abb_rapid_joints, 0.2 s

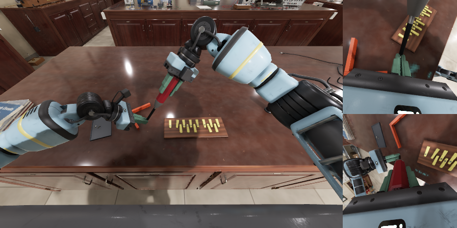R joints 111 15 -65 72 -75 89 35, 553 17 225, -22 54 -81, 30 -75 -59, 33. L joints 84 50 -63 114 -101 54 -14, 513 118 92, 26 -64 -72, -93 -38 1, 2. Torso joints 369. Base. Head 0 50. Camera 205 0 506, 64 0 -77, 0 -100 0
T_ROB_R: MoveAbsJ [111.1,15.0,-64.8,72.1,-75.4,88.8,35.2], vmax, fine, tool0;
T_ROB_R: g_MoveTo 33.3;
T_ROB_L: MoveAbsJ [84.1,50.5,-62.7,113.7,-100.6,54.1,-13.8], vmax, fine, tool0;
T_ROB_L: g_MoveTo 1.6;
Set_torso [368.9];
Set_base [0.0,0.0,0.0];
Set_head [-0.1,50.0];

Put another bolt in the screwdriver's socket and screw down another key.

T_ROB_R: MoveAbsJ [110.7,15.0,-64.9,72.4,-75.4,88.3,35.4], vmax, fine, tool0;
T_ROB_R: g_MoveTo 0.0;
T_ROB_L: MoveAbsJ [84.0,50.4,-62.6,114.1,-101.4,53.4,-13.5], vmax, fine, tool0;
T_ROB_L: g_MoveTo 16.6;
